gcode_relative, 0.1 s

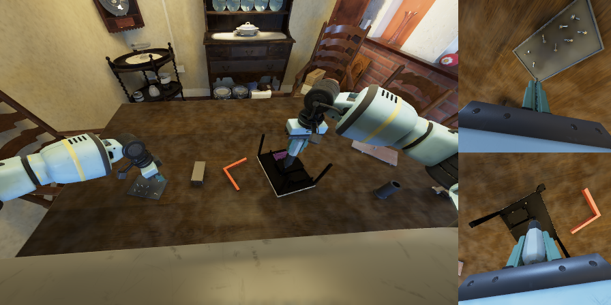R 502 -270 207, 0 1 -100, 0 100 1, 33. L 504 267 54, 0 -15 -99, 88 47 -7, 2. Base. Camera 146 -5 629, 64 -4 -77, -6 -100 0

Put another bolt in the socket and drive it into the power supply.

T1 G91 G1 X-0.1 Y0.6 Z9.0 A0.0 B0.0 C0.0 S22.3
T2 G91 G1 X-3.9 Y-14.2 Z1.6 A-2.2 B2.5 C10.3 S0.1
